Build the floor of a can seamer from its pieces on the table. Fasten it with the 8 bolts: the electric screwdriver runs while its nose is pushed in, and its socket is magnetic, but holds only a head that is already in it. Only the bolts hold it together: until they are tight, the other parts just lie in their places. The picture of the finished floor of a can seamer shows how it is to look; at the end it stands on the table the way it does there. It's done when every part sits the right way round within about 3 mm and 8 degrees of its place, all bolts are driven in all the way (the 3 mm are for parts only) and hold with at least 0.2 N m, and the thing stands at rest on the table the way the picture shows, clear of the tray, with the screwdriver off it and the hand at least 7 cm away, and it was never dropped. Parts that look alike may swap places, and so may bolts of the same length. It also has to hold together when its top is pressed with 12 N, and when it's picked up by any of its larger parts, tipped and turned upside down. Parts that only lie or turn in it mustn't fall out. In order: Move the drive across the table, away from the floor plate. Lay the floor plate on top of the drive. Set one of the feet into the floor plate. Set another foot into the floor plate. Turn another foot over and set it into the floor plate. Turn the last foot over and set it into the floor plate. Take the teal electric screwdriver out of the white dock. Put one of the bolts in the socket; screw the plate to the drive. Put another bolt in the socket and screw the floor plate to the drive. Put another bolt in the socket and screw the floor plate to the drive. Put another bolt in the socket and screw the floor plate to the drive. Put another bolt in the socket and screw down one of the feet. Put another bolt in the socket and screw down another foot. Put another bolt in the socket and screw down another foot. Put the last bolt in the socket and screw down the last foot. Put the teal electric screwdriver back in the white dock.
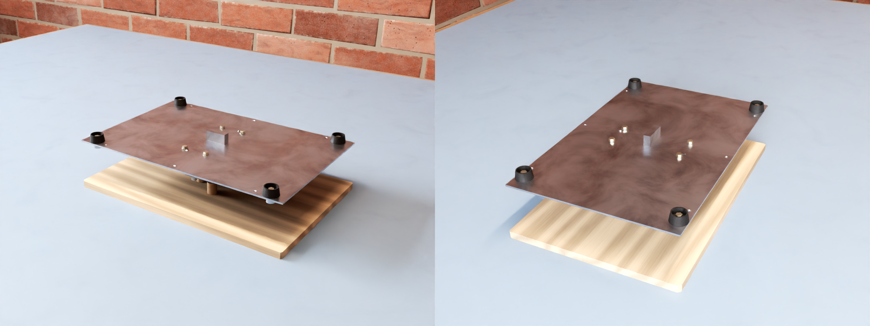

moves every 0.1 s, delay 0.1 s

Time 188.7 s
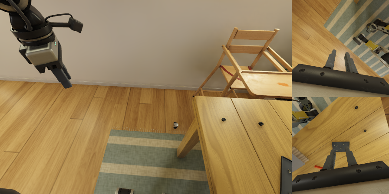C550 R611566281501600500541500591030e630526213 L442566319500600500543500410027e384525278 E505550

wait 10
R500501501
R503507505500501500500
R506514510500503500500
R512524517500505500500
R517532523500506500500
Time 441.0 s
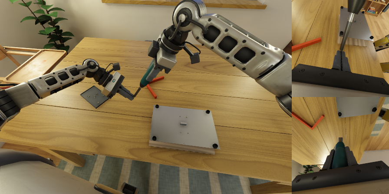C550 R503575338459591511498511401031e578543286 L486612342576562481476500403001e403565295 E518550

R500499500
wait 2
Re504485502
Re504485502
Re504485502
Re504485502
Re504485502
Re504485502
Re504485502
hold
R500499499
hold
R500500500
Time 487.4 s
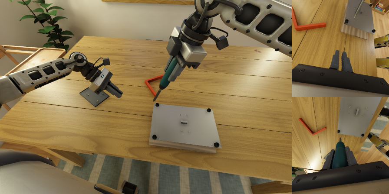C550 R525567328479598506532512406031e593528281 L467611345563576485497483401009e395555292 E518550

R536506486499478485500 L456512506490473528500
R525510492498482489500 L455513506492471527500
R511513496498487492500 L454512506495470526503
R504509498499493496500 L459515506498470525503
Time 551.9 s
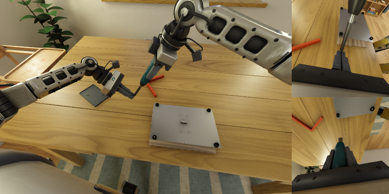C550 R503572337460591510492508401031e580536286 L486609341576562481477500403001e402565294 E518550

R501498500502494500500
hold
hold
hold
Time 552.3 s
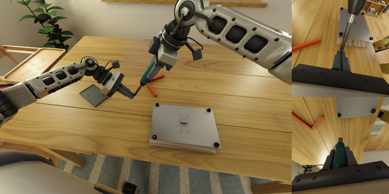C550 R504572337460591510498511401031e581536286 L487609341577562481477500403001e402565294 E518550

hold
hold
Re503491500
hold
hold
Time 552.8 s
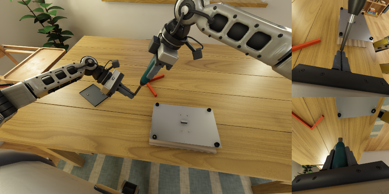C550 R504570337460591510499511401031e581532287 L487607341577561481477499403001e402565294 E518550

hold
hold
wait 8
R500499500
R500500500 L500501500501500500515
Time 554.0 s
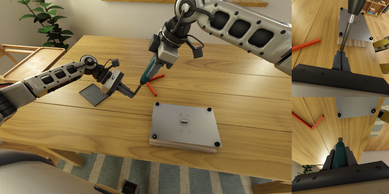C550 R503570337460591510499511401031e581532287 L487607341577562481477500403001e402565294 E518550

L500501500501500500510
hold
hold
hold
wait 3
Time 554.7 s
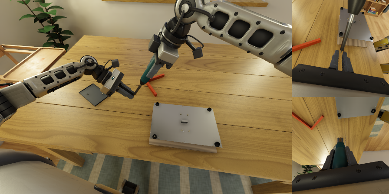C550 R503570337460591510499510401031e581532287 L487607341577562482477500403011e402565294 E518550

R501497500
R503492500
R505489499
R505489499
R503492499
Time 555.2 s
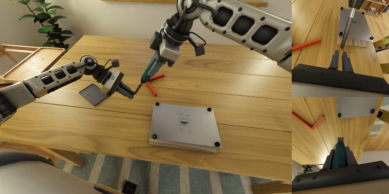C550 R505567337460591510499510401031e582531286 L487607341577562482477500403011e402565294 E518550

hold
hold
hold
hold
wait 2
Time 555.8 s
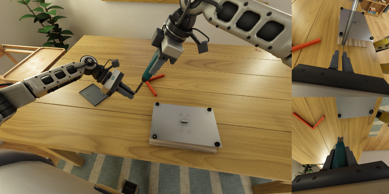C550 R505566337460591510499510401031e582530286 L487607341577562482477500403011e402565294 E518550

hold
hold
hold
hold
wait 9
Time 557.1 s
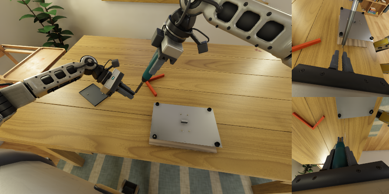C550 R505566337460591510499510401031e582530286 L487607341577562482477500403011e402565294 E518550

hold
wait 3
R501499499501499500500 L499499500
R503498498502496497500 L491498502
R506498499502492493500 L481498505500500501500
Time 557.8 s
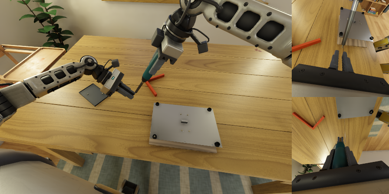C550 R506566337460591510500511401031e583530286 L486607341577562482477500403011e401564293 E518550

R509499501502486489500 L468501510501500506500
R511501501503481486500 L458504514503501513503
R514503500503478485500 L451507518505501520500
R513506500502477484500 L449511519507500524500
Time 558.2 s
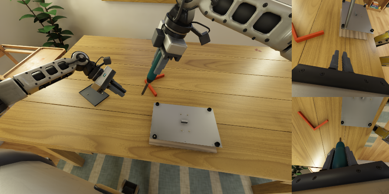C550 R510566337475597506525513404031e578525288 L471608346568572483476500403014e397558293 E518550

R510507501500478485500 L448512519507500526495
R505508500499479486500 L446511519507500527500
R503507499499484489500 L446510519507500528500
R502505499499489493500 L448509517507501528500
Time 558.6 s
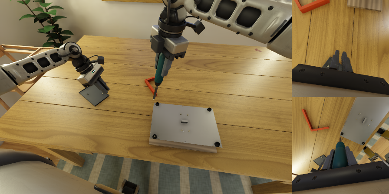C550 R514570337495600501557504418031e570523289 L448613354535593492476500403009e396553295 E518550

R503502499500494497500 L448509517507501527500
R501500500500498499500 L447509518507500527500
L450511516507500527500
L457514513507500526503
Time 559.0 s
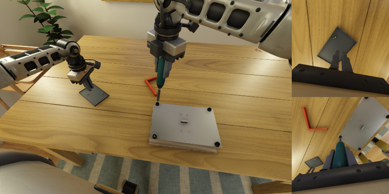C550 R514571337500600500563500422031e569522290 L425617362494600501476500403009e397551297 E518550

L473516508506501521503
L489515502504501514496
L498510499502500507500
L501504500
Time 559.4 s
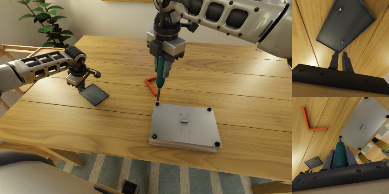C550 R514571337500600500563500422031e569522290 L414623364468594508475499403006e399553298 E518550

L501501500
hold
hold
hold
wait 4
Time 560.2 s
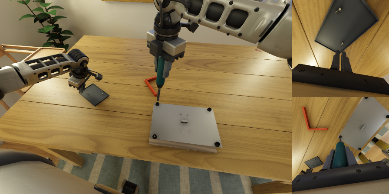C550 R514571337500600500562500422031e569522290 L415624364467594508475500403006e399554298 E518550

hold
hold
hold
hold
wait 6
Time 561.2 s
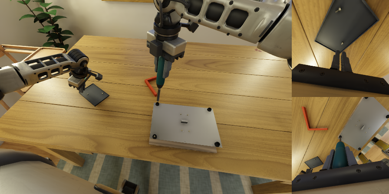C550 R514571337500600500562500422031e569522290 L415624364467594508475500403006e399554298 E518550

hold
hold
hold
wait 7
R500500500 L502502500500501501500
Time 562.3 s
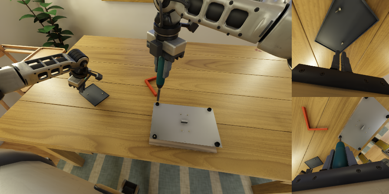C550 R514571337500600500563500422031e569522290 L415624364467594508475500403006e399554298 E518550

R500503501 L506507499501504501500
R501506501 L509510499501505501500
R500506500 L506510499
R500505500 L502509500
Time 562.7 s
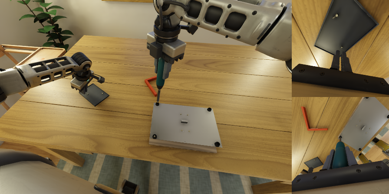C550 R514573337500600500562500422031e569524290 L417627364466594510470500404006e400555299 E518550

R500503500 L500508500
R500501500 L500505499
L500502499
L500500500500500500503
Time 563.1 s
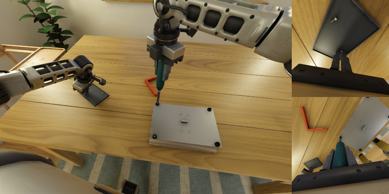C550 R514575337500600500563500422031e569524290 L417629364467594510471500404006e401556299 E518550

L499500500500500500503
L500500500500500500491
L500500500
hold
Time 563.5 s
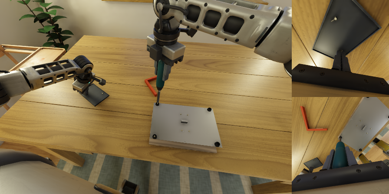C550 R514575337500600500563500422031e569524290 L417629364466594510471500404001e401556299 E518550

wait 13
R500500499
R500502499
hold
R500501500
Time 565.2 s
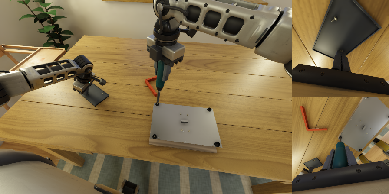C550 R514575337500600500563500422031e569525290 L417629364467594510471500404001e401556299 E518550

R500501500
R500501500
R500501500
hold
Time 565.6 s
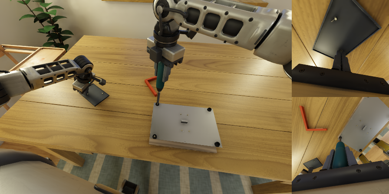C550 R514576337500600500563500422031e569525290 L417629364467594510471500404001e401556299 E518550

hold
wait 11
R500499499
hold
hold
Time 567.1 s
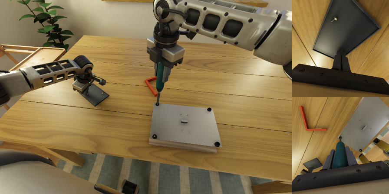C550 R514576337500600500563500422031e569525290 L417629364467594510471500404001e401556299 E518550

R500500500
R500501500
hold
hold
hold
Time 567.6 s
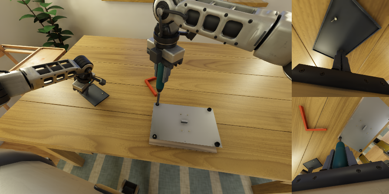C550 R514577337500600500562500422031e569525290 L417629364467594510471500404001e401556299 E518550

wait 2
Re501496500
hold
R501501500
hold
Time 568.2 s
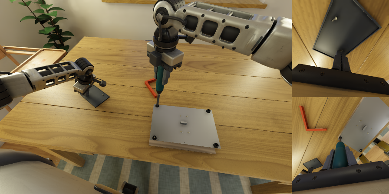C550 R514579337500600501562501422031e570527290 L417632364466594510471500404001e402557299 E518550

R500500499
hold
hold
hold
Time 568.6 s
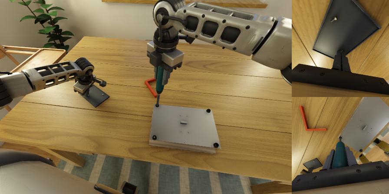C550 R514579337500600501562501422031e570527290 L417632364467594510471500404001e402557299 E518550

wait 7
R500500500
R500500502
R499500503
R499500503
hold
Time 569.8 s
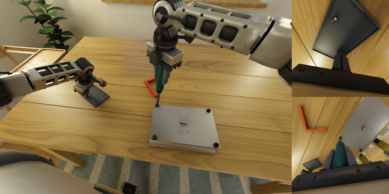C550 R514579337500600499562499422031e569527290 L417632364466594510471500404001e402557299 E518550

R500500500
R500500499
hold
hold
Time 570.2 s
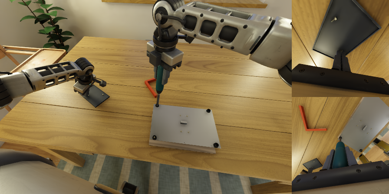C550 R514579337500600500563500422031e569527290 L417632364467594510471500404001e402557299 E518550

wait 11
R500500500
R500501500
R500502499
hold
R500503500
hold
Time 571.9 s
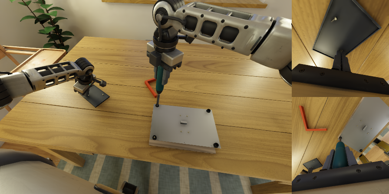C550 R514579337500600501563500422031e569527290 L417632364467594510471500404001e402557299 E518550

R500503500
hold
R500503500
hold
R500503500
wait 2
R500504500
hold
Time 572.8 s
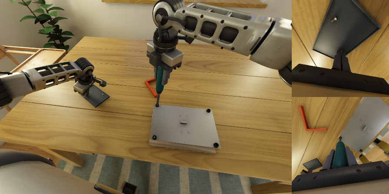C550 R514580337500600500562500422031e569527290 L417632364467594510471500404001e402557299 E518550

hold
hold
R500504500
hold
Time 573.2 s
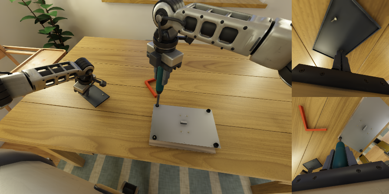C550 R514580337500600500563500422031e569527290 L417632364467594510471500404001e402557299 E518550

hold
R500504500
hold
R500504500
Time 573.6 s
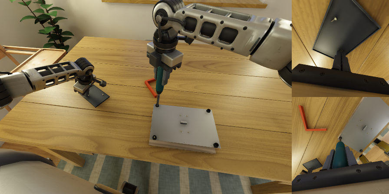C550 R514580337500600500563500422031e569527290 L417632364467594510471500404001e402557299 E518550

hold
R500504500
hold
R500504500
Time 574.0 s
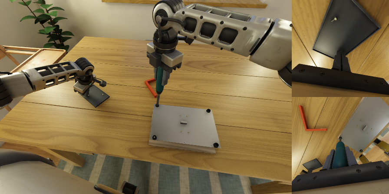C550 R514580337500600500563500422031e569527290 L417632364467594510471500404001e402557299 E518550

hold
R500504500
hold
R500505500
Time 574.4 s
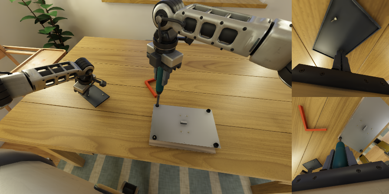C550 R514580337500600500563500422031e569528290 L417632364467594510471500404001e402557299 E518550

hold
hold
hold
hold
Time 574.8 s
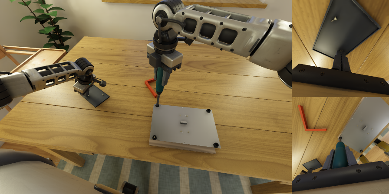C550 R514581337500600500563500422031e569528290 L417632364467594510471500404001e402557299 E518550

hold
R500504500
hold
hold
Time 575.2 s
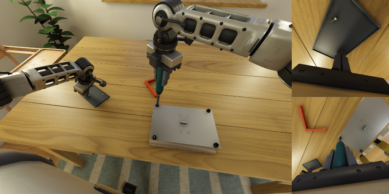C550 R514581337500600500563500422031e569528290 L417632364467594510471500404001e402557299 E518550

R500504500
hold
hold
hold
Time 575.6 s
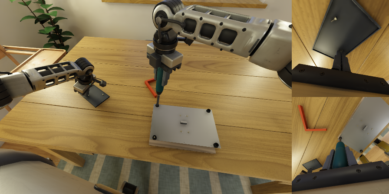C550 R514581337500600500563500422031e569528290 L417632364467594510471500404001e402557299 E518550

hold
hold
hold
hold
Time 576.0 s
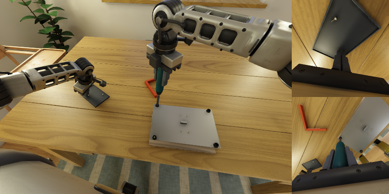C550 R514581337500600500563500422031e569528290 L417632364467594510471500404001e402557299 E518550

hold
hold
Re501495500
hold
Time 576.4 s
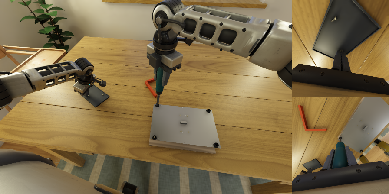C550 R514582337500600500563500422031e569528290 L417633364466594510471500404001e402557299 E518550

L500501500
hold
hold
hold
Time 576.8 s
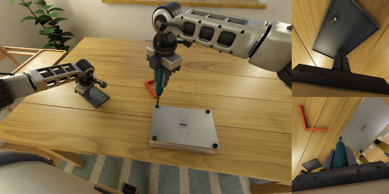C550 R514583337500600500563500422031e569528290 L417634364466594510470500404001e402558299 E518550

hold
hold
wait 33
R500502500 L500497500
R500498500 L501488501
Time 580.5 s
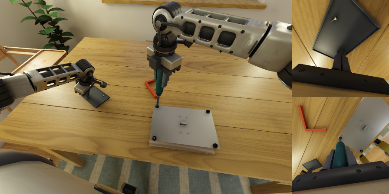C550 R514583337500600500563500422031e569528290 L417634364466594510470500404001e402558299 E518550

R500495500 L508480498499500497500
R499492499 L524478491497500489500
R499488498501498502500 L538479485495499482500
R498486499502494505500 L546482483494499478500
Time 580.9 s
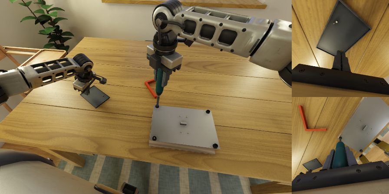C550 R514580336500600500563500422031e570526290 L424625361477597508471501404001e399554298 E518550

R497484501503490508500 L550484482493499477500
R496480501504485511500 L552485481493499476500
R493478499506482513500 L553484481493498476500
R488480496507481514500 L552483481492498476500
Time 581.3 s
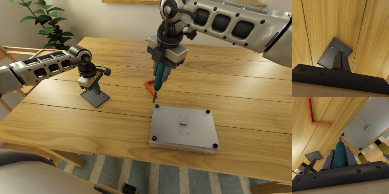C550 R513573337486599504575514435031e577526288 L446618354511599499473502404001e398554296 E518550

R484486494508482514500 L551483481492499475500
R483495496508484512500 L550485481492499475500
R487502499507486510500 L548489481493499479500
R491504500506490507500 L547494483496500488500
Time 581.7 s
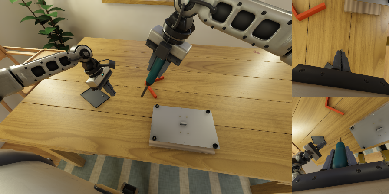C550 R506569335465593509584535459031e582530286 L468611346545589489475500403001e399558296 E518550

R495505500504494505500 L542499487499500495500
L533502491
R499500500 L521503495
L510502498
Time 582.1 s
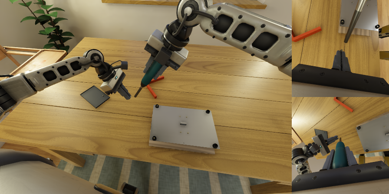C550 R504571335459591510585542467031e583533286 L484611341552585487475500403001e404562298 E518550

hold
hold
hold
hold
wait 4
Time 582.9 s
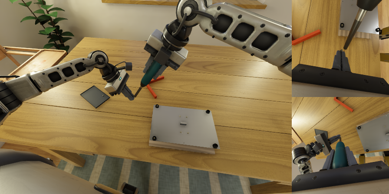C550 R504571335459591510585542467031e583533286 L486611341551585487475500403001e405562298 E518550

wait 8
R500500501501498500500
R499503503504492499500
R499506506507484498500
R500505504513472497500
R500501500517464496500 L500499500
